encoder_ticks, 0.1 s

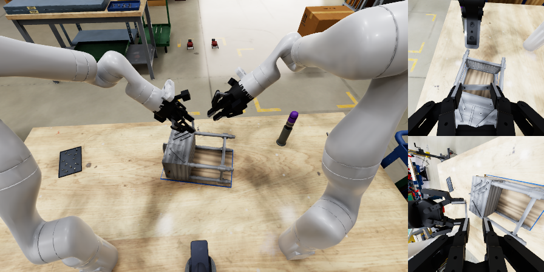R joints 33 18 36 107 -57 73 27, 444 -84 300, 0 69 -73, -1 -73 -69, 24. L joints -11 23 -38 107 -36 43 89, 434 14 267, 1 -66 -75, -100 -4 3, 52. Camera -84 -5 821, 63 -4 -77, -7 -100 0
2420,2249,2455,3261,1398,2879,2351,24,1918,2313,1616,3261,1641,2535,3061,52

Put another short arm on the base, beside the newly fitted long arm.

2385,2246,2473,3245,1438,2914,2363,24,2012,2273,1710,3260,1706,2559,2920,43
